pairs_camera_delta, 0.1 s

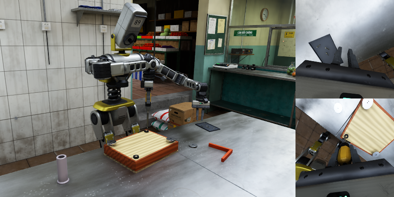R 3 13 1335, -2 97 25, -1 25 -97, 31. L 345 134 1555, -4 99 14, -99 -5 10, 20. Base. Camera 587, 2 -97 -25

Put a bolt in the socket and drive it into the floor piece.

R: position x=+0 y=-1 z=+0 grip=-31 | L: position x=+27 y=+1 z=+25 rotation rx=+4.3 ry=-14.9 rz=-4.1 | base forward=+0 left=+0 turn_left=+0.0
